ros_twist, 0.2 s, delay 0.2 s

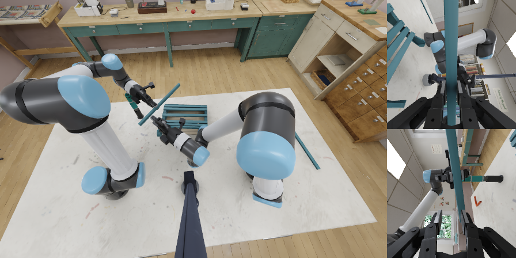R 278 132 301, 71 70 1, 1 0 -100, 36. L 393 146 291, -71 -70 -9, -18 6 98, 18. Camera -94 -7 847, 49 -6 -87, -11 -99 0

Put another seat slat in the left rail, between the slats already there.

right_twist: {linear: {x: 0.000, y: 0.000, z: 0.000}, angular: {x: 0.00, y: 0.00, z: 0.00}}
right_gripper: {position: 0.036}
left_twist: {linear: {x: 0.002, y: -0.030, z: 0.014}, angular: {x: 0.07, y: 0.20, z: -0.03}}
left_gripper: {position: 0.000}
